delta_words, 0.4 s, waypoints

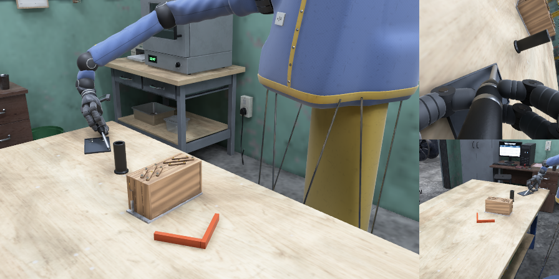R -427 543 1485, 40 49 -78, -23 -77 -60, 16, tips 0 -24 159, 15 17 158, -15 11 159. Base. Camera 593, 0 37 93, 100 0 0

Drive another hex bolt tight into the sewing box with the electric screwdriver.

R left 2 up 2 tipaway 0 close 16t500513493i500488496m500493496 B500500500
